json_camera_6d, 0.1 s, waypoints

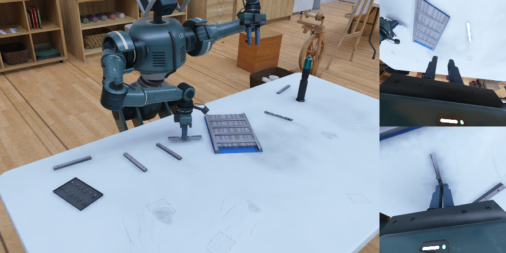R -23 42 1507, -3 86 50, 11 50 -86, 6. L 283 -377 1569, 4 99 10, 94 -7 34, 27. Base. Camera 1575, 3 -86 -50
{"right": {"position": [-0.023, 0.042, 1.507], "rotation": [0.994, -0.030, 0.104, 0.105, 0.502, -0.859], "gripper": 0.006}, "left": {"position": [0.283, -0.377, 1.569], "rotation": [-0.342, -0.083, 0.936, 0.939, -0.070, 0.337], "gripper": 0.027}, "base": [0.000, 0.000, 0.000]}

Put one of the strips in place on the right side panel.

{"right": {"position": [-0.023, 0.042, 1.506], "rotation": [0.994, -0.027, 0.106, 0.105, 0.515, -0.851], "gripper": 0.000}, "left": {"position": [0.320, -0.392, 1.610], "rotation": [-0.613, -0.114, 0.782, 0.790, -0.132, 0.599], "gripper": 0.027}, "base": [0.000, 0.000, 0.000]}
